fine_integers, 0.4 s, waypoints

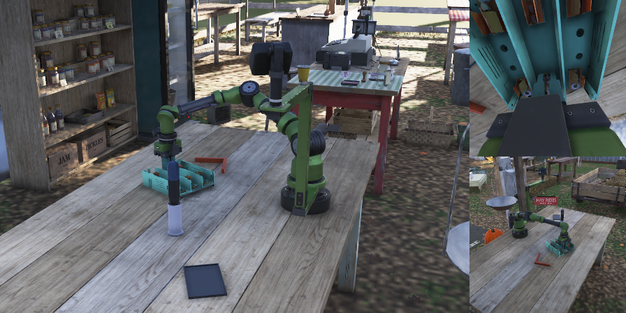R 526 -25 40, 0 0 -100, 40 92 0, 12. Camera -346 1702 771, 32 -89 -33, -94 -34 1
52627,-2505,3963,6373,30730,-57,1157

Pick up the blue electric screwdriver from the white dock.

52636,-2499,4003,6373,30726,-53,2157
